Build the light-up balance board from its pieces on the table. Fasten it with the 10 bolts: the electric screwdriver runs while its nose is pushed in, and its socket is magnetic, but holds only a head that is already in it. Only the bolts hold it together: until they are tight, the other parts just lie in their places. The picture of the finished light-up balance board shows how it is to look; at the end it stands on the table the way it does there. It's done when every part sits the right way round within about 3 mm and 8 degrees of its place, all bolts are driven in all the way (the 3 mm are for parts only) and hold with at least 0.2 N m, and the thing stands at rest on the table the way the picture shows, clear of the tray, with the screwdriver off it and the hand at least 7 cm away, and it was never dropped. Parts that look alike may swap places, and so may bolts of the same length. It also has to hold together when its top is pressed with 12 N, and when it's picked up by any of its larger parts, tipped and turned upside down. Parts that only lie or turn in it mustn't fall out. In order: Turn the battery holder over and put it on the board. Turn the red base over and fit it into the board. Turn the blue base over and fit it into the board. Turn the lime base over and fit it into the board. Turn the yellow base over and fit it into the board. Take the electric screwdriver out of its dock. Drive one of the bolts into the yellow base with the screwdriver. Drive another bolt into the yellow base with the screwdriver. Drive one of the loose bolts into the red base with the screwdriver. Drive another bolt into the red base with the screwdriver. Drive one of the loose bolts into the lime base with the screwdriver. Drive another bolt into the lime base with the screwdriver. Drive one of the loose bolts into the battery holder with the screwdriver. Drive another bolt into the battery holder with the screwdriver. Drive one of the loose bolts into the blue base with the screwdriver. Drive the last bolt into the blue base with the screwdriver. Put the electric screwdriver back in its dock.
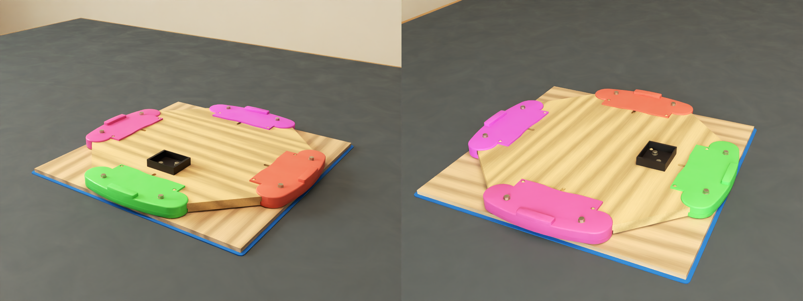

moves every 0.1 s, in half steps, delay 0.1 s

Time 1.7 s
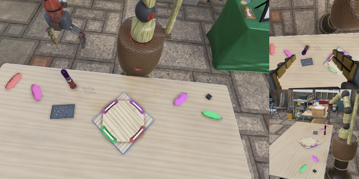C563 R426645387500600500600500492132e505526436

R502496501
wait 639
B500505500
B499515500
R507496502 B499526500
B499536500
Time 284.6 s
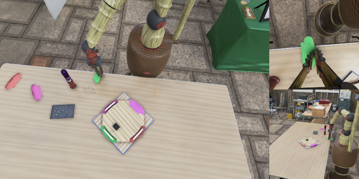C563 R451732399512599496599488491009e506585432

R505452486502508500500
R506454476502514500500
R507464461504522499500
R512476448504530499500
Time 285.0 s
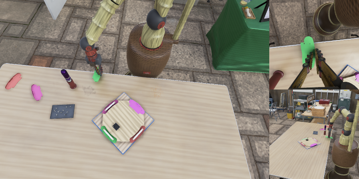C563 R452723396511599496598488486009e509580433

R513486437504534501500
R515488435504536501500
R517490436504538499500
R515492436504538499500
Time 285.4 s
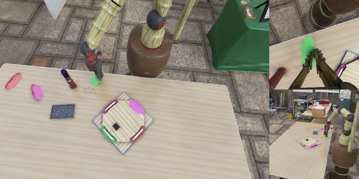C563 R454720383510599497592490463009e510579428

R513492435504536501500
R515492436502536501500e502512468
R515490435502538501500
R517492436502538500500
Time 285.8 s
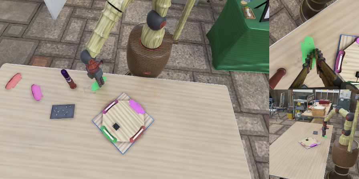C563 R457719369509600498579492439009e510580421

R514492433502538501500
R515494435502538501500
R515494436502538501500
R513492437500538502500
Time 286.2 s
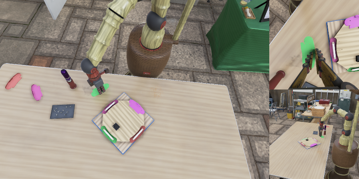C563 R460718354508600499558495419009e510582413

R513496435500538502500
R513496435502538501500
R515496435502536501500
R515496435500538502500
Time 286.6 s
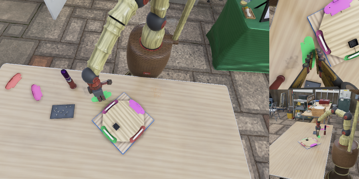C563 R462717340507600500534498406009e510585406

R515496435500538502500
R513494435500538502500
R513496435500538502500e502530460
R514498433499538504500
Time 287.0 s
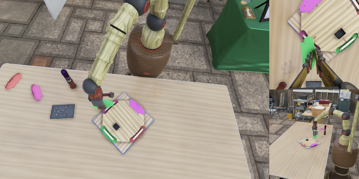C563 R465717326505600500506500400009e510588397

R515500435501538504500
R512494433499538502500
R513498435499538502500
R515500436499538502500
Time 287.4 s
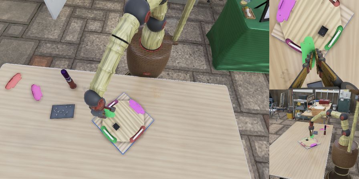C563 R468718309503600500475501403009e511595387

R517500436499538502500
R515500436499538502500
R516500438499536502500
R514502441499536502500
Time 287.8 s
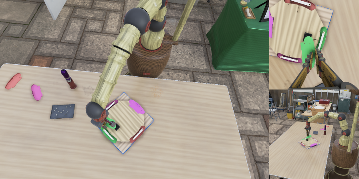C563 R470718297501600500452501412009e511599380

R514508447499532502500
R512514456499524502500
R509522469499516502500
R506526484498510500500
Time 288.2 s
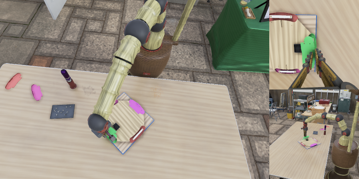C563 R472721285500600500433500426009e512606372

R505524497
R502514501
R502506501
R502498501498500500500
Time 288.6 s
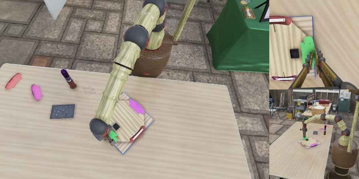C563 R473726283500600500430500429009e511611370

hold
hold
hold
hold
